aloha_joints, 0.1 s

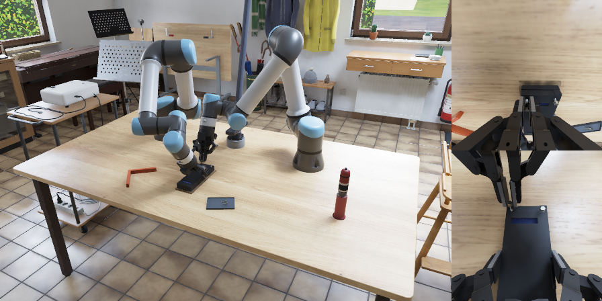R joints 29 33 95 96 74 24, 402 1 32, -58 0 -82, -1 100 0, 71. L joints 54 15 127 155 107 52, 304 -25 64, 36 -1 -93, -1 100 -1, 8. Camera 1565 768 819, -79 -42 -44, -46 89 -2
[0.942, 0.264, 2.210, 2.704, 1.861, 0.916, 0.10, 0.509, 0.572, 1.658, 1.676, 1.287, 0.420, 0.84]

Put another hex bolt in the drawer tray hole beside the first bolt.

[0.941, 0.265, 2.213, 2.708, 1.860, 0.914, 0.08, 0.508, 0.572, 1.658, 1.677, 1.287, 0.422, 0.70]
